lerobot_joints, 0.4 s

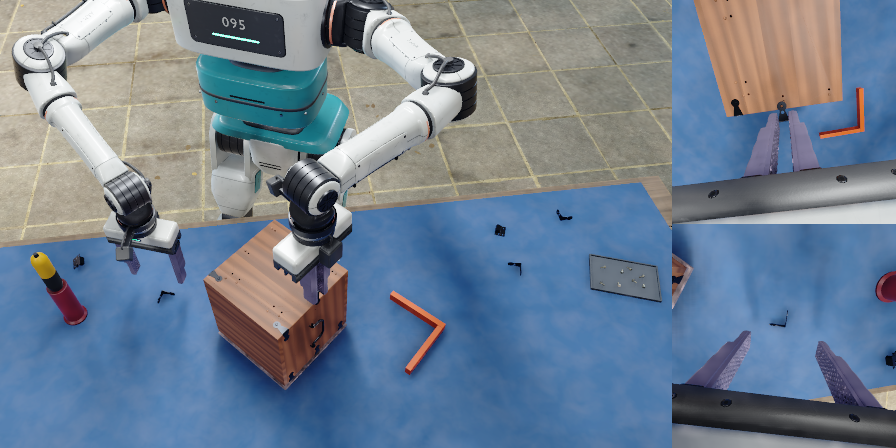R joints 91 13 -112 75 -82 73 -126, 501 -71 76, -4 -5 -100, 10 -99 4, 90. L joints 106 42 -104 75 -78 90 -82, 553 295 249, 0 0 -100, -92 40 0, 14. Torso joints 376. Base. Camera 1058 482 1091, -60 -18 -78, -29 96 1
{"right_j1.pos": 91.3, "right_j2.pos": 13.1, "right_j3.pos": -112.5, "right_j4.pos": 75.2, "right_j5.pos": -82.0, "right_j6.pos": 72.6, "right_j7.pos": -125.8, "right_grip.pos": 70, "left_j1.pos": 106.2, "left_j2.pos": 41.8, "left_j3.pos": -104.2, "left_j4.pos": 74.5, "left_j5.pos": -77.8, "left_j6.pos": 90.0, "left_j7.pos": -82.0, "left_grip.pos": 11, "t1.pos": 376.0, "forward.pos": 0.0, "left.pos": 0.0, "turn_left.pos": 0.0}

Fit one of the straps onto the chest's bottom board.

{"right_j1.pos": 91.0, "right_j2.pos": 13.1, "right_j3.pos": -112.6, "right_j4.pos": 75.2, "right_j5.pos": -82.3, "right_j6.pos": 72.2, "right_j7.pos": -125.7, "right_grip.pos": 70, "left_j1.pos": 105.8, "left_j2.pos": 41.9, "left_j3.pos": -104.3, "left_j4.pos": 74.9, "left_j5.pos": -78.0, "left_j6.pos": 89.5, "left_j7.pos": -81.7, "left_grip.pos": 7, "t1.pos": 376.0, "forward.pos": 0.0, "left.pos": 0.0, "turn_left.pos": 0.0}
